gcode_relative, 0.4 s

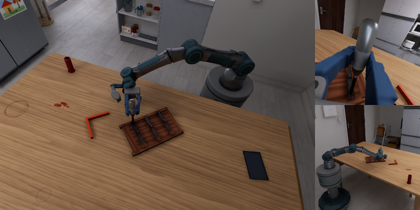R 649 -533 159, 91 40 -6, 40 -92 -2, 29. Base. Camera 1109 -304 887, -60 -12 -79, -31 95 9

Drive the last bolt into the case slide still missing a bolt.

G91 G1 X27.3 Y11.0 Z-6.7 A-5.0 B11.4 C-0.7 S0.4
